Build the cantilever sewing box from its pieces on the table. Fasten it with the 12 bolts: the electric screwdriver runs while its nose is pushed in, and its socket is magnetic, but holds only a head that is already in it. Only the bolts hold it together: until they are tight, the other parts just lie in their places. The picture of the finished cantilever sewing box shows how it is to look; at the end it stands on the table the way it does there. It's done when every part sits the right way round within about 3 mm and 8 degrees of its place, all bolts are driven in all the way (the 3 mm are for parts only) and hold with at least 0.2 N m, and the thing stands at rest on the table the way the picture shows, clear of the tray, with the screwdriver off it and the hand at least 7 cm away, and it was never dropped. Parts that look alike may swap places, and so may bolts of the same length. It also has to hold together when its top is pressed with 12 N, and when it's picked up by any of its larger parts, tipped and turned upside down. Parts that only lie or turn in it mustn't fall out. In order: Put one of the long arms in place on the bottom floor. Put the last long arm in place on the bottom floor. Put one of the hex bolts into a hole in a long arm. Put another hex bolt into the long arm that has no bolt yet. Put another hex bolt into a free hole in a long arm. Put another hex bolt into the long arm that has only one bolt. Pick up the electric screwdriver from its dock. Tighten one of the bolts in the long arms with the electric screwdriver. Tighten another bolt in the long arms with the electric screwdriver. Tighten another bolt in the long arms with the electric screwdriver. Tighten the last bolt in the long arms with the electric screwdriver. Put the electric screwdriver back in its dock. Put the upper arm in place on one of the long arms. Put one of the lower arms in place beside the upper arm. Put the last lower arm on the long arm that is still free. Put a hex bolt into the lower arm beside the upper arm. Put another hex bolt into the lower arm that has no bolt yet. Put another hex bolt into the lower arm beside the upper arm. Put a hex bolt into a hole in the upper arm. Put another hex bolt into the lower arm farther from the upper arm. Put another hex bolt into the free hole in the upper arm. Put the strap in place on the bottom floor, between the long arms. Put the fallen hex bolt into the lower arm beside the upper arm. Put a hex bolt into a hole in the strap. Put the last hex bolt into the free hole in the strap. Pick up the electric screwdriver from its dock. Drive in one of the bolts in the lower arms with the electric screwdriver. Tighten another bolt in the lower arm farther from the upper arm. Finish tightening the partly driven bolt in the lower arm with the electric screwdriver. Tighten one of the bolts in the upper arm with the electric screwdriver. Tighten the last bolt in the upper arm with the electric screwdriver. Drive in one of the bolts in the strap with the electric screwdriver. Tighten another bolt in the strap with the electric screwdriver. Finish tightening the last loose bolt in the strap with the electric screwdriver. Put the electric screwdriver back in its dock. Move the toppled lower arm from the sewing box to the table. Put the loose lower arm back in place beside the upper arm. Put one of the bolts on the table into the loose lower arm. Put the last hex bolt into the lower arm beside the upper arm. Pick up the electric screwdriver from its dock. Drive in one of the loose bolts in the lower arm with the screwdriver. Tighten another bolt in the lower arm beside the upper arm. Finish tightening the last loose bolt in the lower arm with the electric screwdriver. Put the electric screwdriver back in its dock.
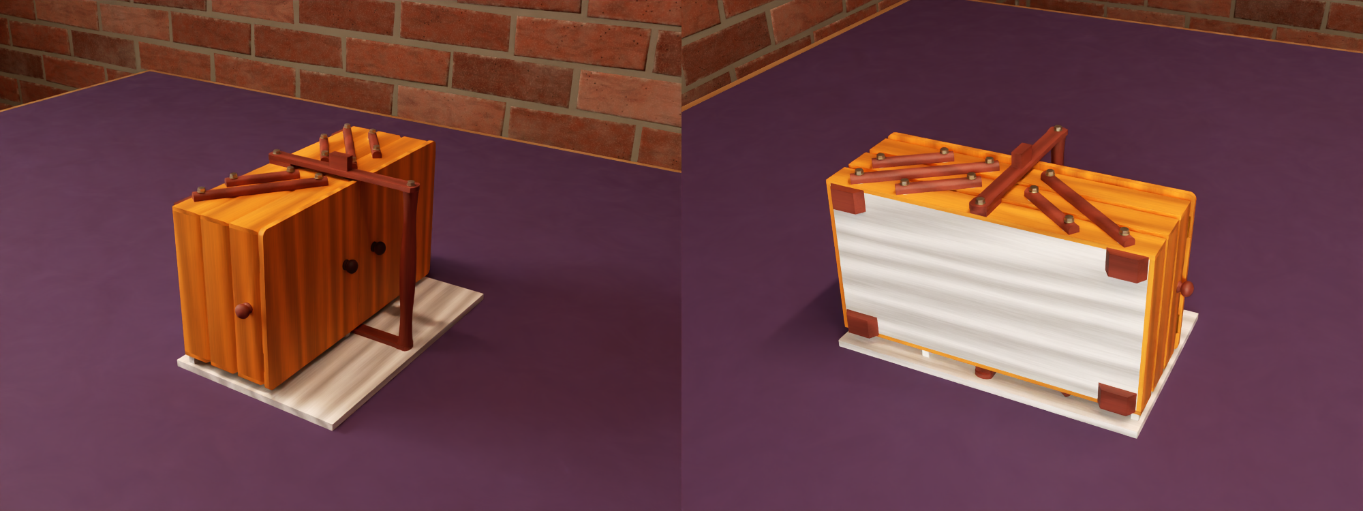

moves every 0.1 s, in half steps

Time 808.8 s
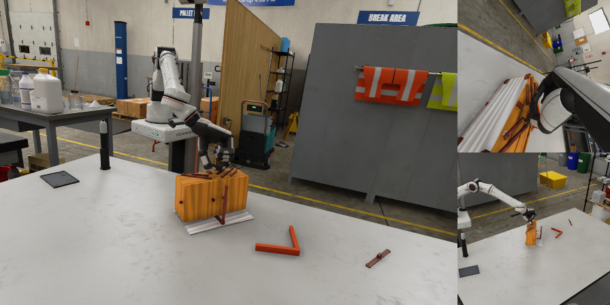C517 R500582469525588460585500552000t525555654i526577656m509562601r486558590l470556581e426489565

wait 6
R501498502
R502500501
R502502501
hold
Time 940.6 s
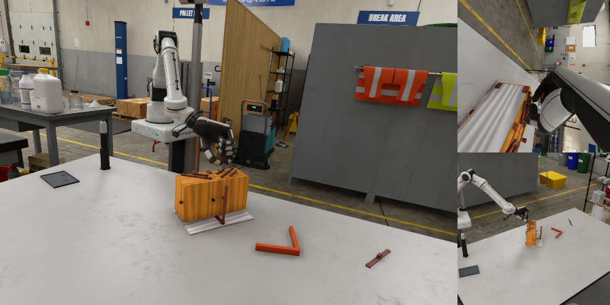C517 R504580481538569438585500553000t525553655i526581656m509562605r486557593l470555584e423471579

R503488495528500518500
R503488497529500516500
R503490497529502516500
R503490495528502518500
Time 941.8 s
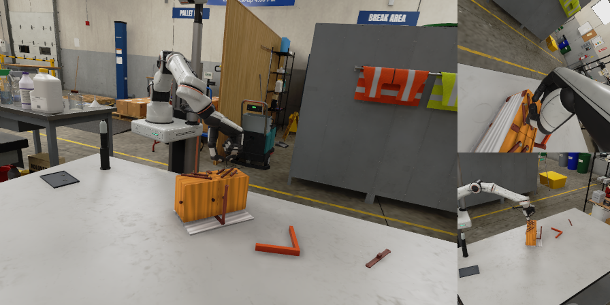C517 R505577480513597479585500553000t525553655i526581656m509562605r486557593l470555584e431494565

hold
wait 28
R499490502t500495499i500505500
R499474502
R499464502t500496500
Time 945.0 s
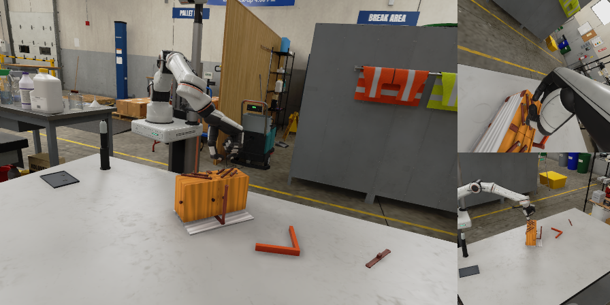C517 R505576480513597479585500553001t525550654i526583656m509562605r486557593l470555584e431493566

R499464504
R497476503
hold
hold
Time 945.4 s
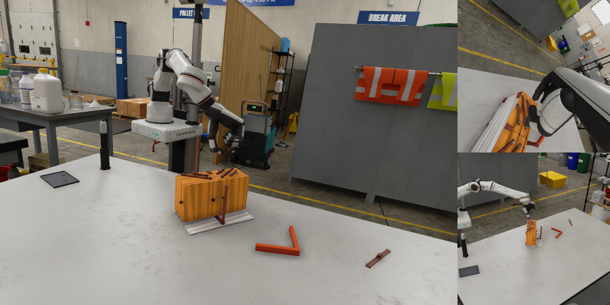C517 R505570480513597478585500553005t524548655i526586656m509562605r486557593l470555584e431491566

hold
hold
hold
B500501500
B498505500
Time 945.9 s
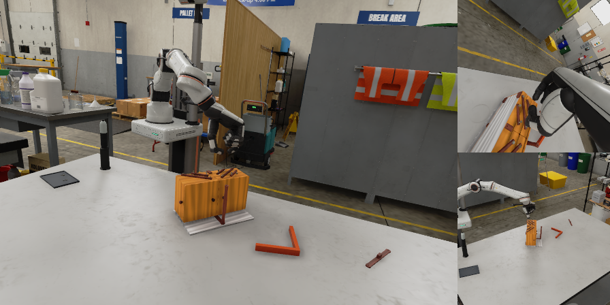C517 R505570480513597479585500553005t524548655i526586656m509562605r486557593l470555584e431492566

B495512500
B493520500
R503498503 B490527500
B488533500
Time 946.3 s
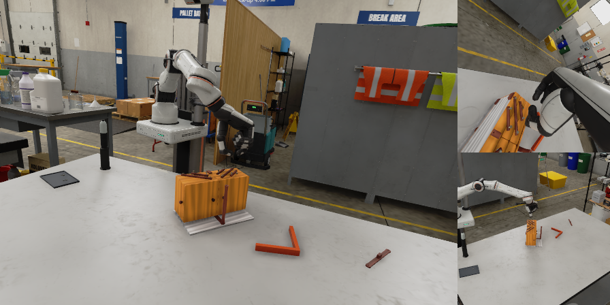C517 R515570477513597479585500553005t524548655i526586656m509562605r486557593l470555584e440492564

B486539500
B483545501
B481550500
B480555500
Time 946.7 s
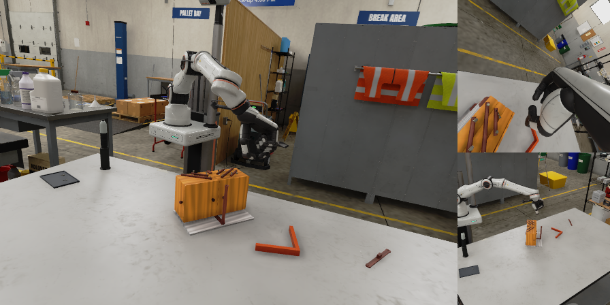C517 R533570473513597479585500553005t525548655i526586656m509562605r486557593l470555584e460492560

B479559500
B477561501
B476563501
B476565500
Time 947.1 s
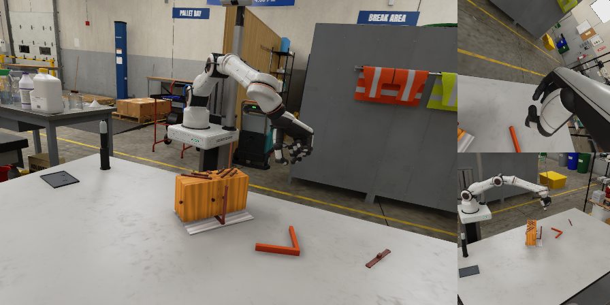C517 R565570466513597479585500553005t525548655i526586656m509562605r486557593l470555584e488492553

B476566500
B475566501
B475566501
B477564500
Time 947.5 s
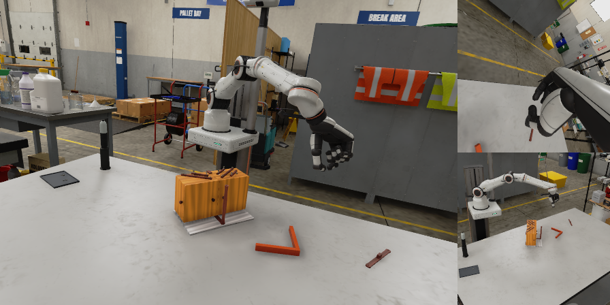C517 R596570460513597479585500553005t525548655i526586656m509562605r486557593l470555584e518492546

B478561500
B479558500
B480554500
B482549500
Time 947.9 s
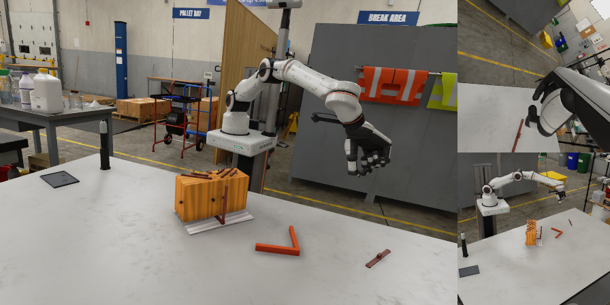C517 R622570453513597479585500553005t524548655i526586656m509562605r486557593l470555584e545491540

B483544501
B485538501
B488532500
B491526500
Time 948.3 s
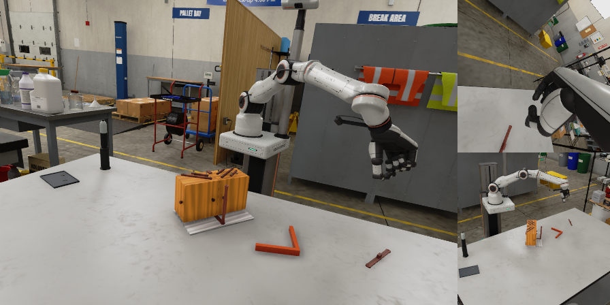C517 R639570450513597479585500553005t525548655i526586656m509562605r486557593l470555584e563491536

B493519500
B496511500
B498504500
hold
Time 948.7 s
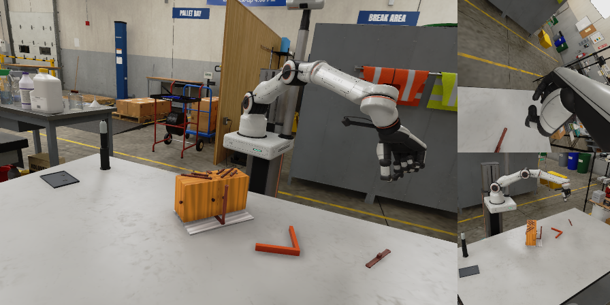C517 R643570449513597479585500553005t524548655i526586656m509562605r486557593l470555584e569491535

hold
hold
hold
hold
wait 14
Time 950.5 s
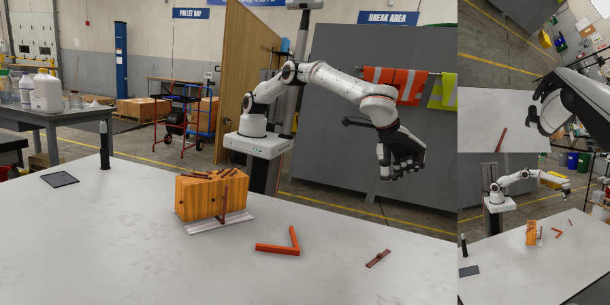C517 R643570449513597479585500553005t525548655i526586656m509562605r486557593l470555584e569492535

R498498501500502500500
R492498492504512501500
R484502481506522502500
R480514474508528502500
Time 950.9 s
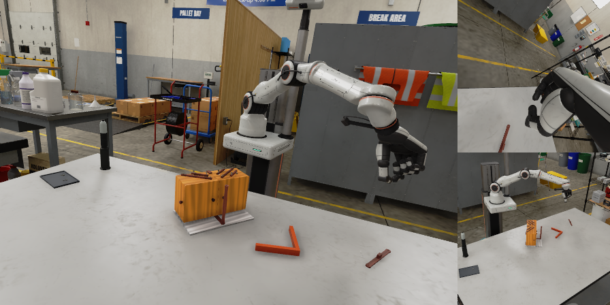C517 R641571446510598481590499543005t525548655i526586656m509562605r486557593l470555584e568492534

R476524471510532503500
R476532467508534502500
R474536466508534502500
R473538468508534502500
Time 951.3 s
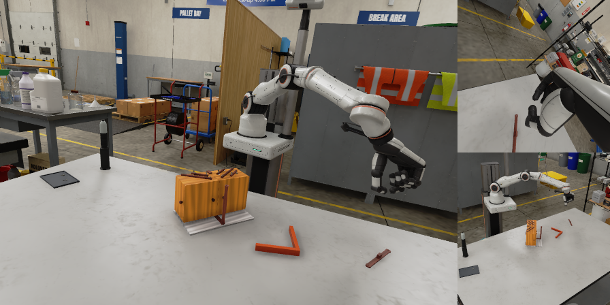C517 R635579439504599487598499519005t524548655i526586656m509562605r486557593l470555584e566496532

R475536469506534502500
R475538471504534501500
R475540471504534501500
R476540471504534501500
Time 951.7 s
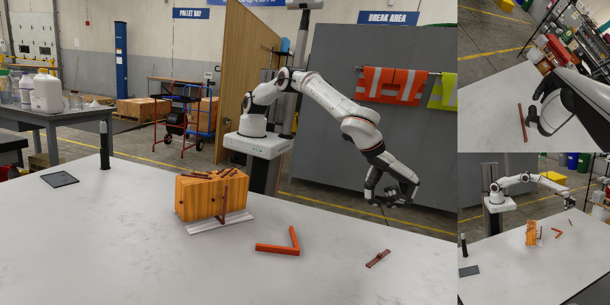C517 R630588432500600492600499493005t525548655i526586656m509562605r486557593l470555584e564498530

R476536471504536501500
R476534471503536503500
R474534473503534503500
R476536471502534501500
